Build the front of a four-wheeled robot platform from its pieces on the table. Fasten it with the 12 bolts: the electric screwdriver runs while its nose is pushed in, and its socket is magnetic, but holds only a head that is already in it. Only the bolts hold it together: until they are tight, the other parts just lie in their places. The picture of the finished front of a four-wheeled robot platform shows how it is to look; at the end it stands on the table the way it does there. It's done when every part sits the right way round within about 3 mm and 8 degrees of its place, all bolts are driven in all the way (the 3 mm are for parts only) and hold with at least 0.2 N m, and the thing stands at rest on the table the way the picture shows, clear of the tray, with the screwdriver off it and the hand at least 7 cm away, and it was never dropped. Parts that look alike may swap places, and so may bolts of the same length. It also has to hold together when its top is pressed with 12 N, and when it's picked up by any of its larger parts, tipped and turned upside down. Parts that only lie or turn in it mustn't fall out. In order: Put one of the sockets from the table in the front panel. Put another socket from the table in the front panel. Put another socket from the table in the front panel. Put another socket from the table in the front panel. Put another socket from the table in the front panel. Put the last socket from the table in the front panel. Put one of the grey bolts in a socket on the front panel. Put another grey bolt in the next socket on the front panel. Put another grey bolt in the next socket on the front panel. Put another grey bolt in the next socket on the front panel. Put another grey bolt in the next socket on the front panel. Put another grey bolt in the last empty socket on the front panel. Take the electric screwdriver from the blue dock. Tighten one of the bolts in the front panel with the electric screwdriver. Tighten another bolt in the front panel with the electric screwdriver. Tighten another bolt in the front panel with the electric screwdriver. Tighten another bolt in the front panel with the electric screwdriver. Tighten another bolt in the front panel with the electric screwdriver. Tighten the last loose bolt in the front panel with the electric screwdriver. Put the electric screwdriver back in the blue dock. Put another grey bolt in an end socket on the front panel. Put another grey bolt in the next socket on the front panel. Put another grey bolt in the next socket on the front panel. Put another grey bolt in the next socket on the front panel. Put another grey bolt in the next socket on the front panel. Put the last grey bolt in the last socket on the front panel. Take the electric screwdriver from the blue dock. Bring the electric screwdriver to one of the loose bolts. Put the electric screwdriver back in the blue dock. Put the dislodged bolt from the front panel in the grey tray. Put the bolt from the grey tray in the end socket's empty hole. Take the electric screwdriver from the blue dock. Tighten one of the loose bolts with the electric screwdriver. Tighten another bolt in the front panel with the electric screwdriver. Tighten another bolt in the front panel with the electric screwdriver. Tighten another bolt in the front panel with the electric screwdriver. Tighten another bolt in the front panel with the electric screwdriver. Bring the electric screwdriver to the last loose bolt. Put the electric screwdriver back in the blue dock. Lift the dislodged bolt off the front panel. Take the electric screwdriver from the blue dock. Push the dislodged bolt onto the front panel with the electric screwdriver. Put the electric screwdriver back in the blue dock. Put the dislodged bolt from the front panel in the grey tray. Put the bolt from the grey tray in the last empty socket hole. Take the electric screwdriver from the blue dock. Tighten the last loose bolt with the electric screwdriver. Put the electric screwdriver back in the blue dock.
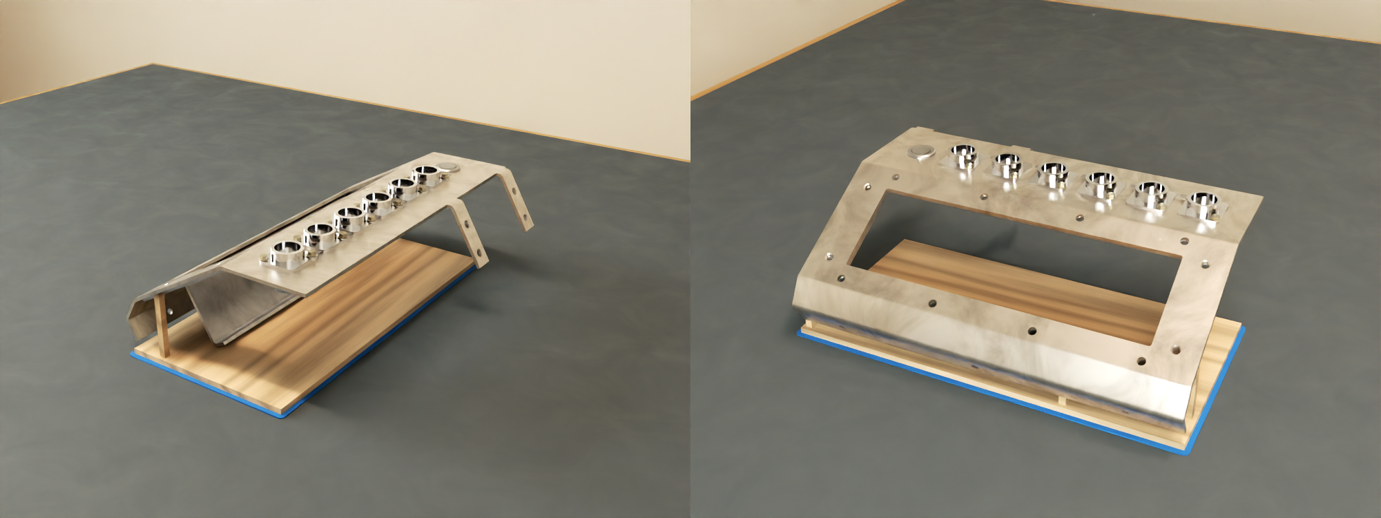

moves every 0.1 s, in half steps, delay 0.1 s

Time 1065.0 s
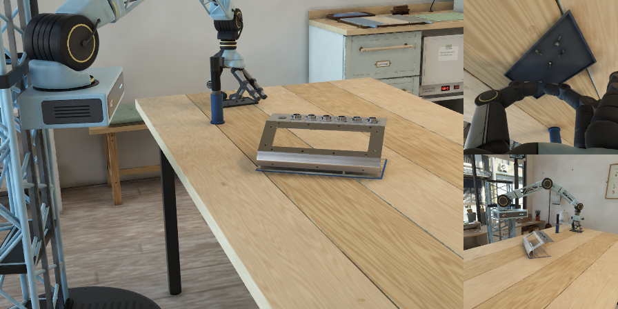C517 R495636849496599488591499459008t500483658i530625657m500515660r470625657e457506766

hold
hold
hold
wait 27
R501496506500496500500t500503500m500497500
R503488518503486500500t500505500m500495500
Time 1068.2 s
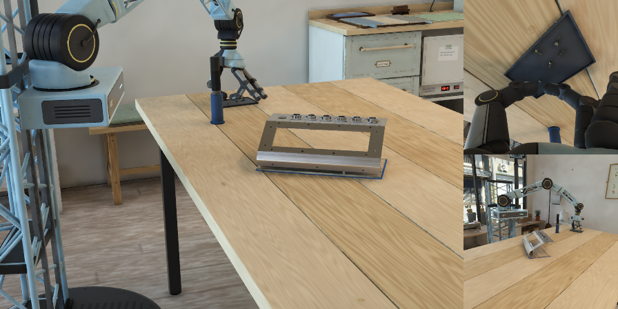C517 R495635849496599488591499459008t500483658i530625657m500514660r470625657e457507766

R504486529504470498500m500495500
R508494538508448496500t500504500m500495500
R508502543510432498500t500504500m500496500
R511508543511428499500t500499500m500499500
R509510542513434500500t500501499i500497503m500497498r500498501
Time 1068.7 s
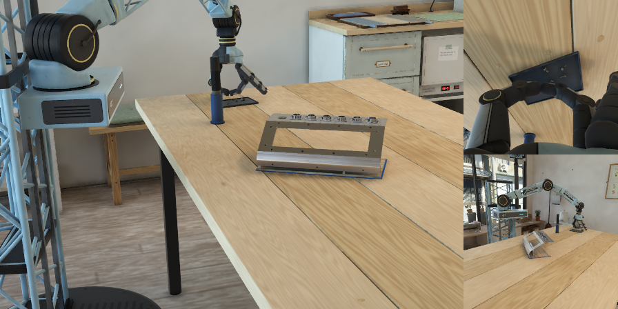C517 R497634858501600493600499502000t500488658i530625657m500509661r470625657e458510767

R508514538510448501500i500494505m500497498r500497503
R504516532507466501500i500493506r500497503
R502520520i500496504r500494505
R501514508i500496503r500497503
R500506503501500498500r500499501
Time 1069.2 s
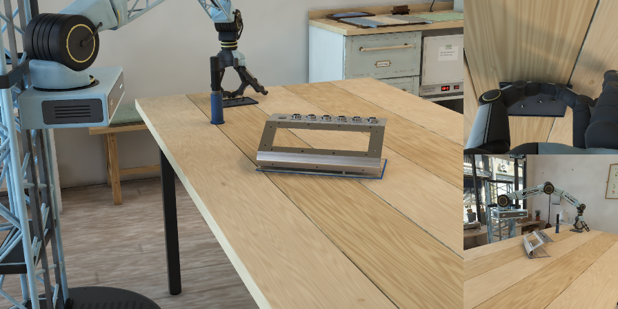C517 R498639866501600500594499535000t500488658i530619662m500508660r470618663e461518768

Ri500498501
Ri500499501
Rr500501499
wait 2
Rr500499500
Rr500498501
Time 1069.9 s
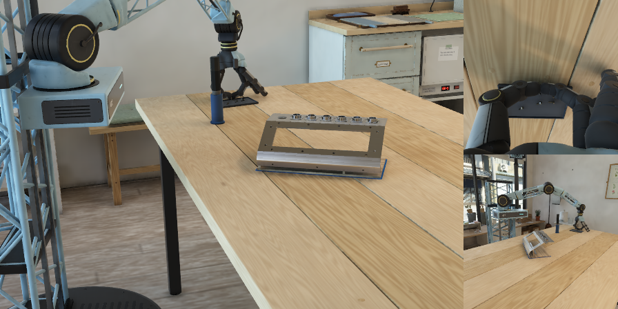C517 R498639867502600500594498535000t500488658i530616664m500508660r470619662e461519769

R500498497r500497502
R501498493
R503498490
R506500490r500499501
R505500488
R503502490
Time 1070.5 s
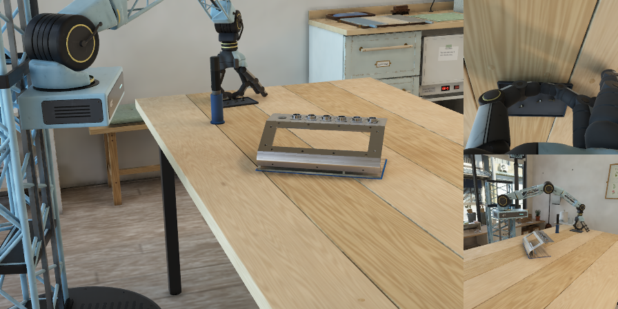C517 R499639865502600501594498535000t500488658i530616665m500508660r470616664e462517768

R503500490
R503500490
R502496491
R501490496
R500484500
